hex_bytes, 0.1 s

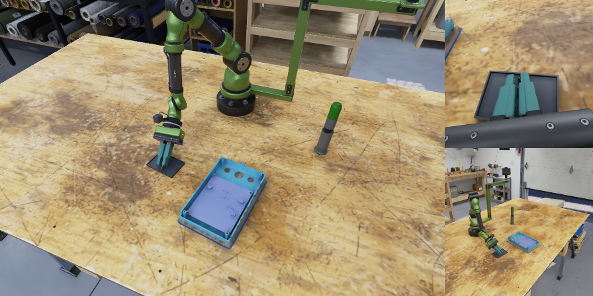R -218 698 617, -22 57 -79, -96 0 27, 8. Camera 1481, -1 72 70, 100 2 0

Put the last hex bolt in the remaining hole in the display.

8358007DC800800800EF8
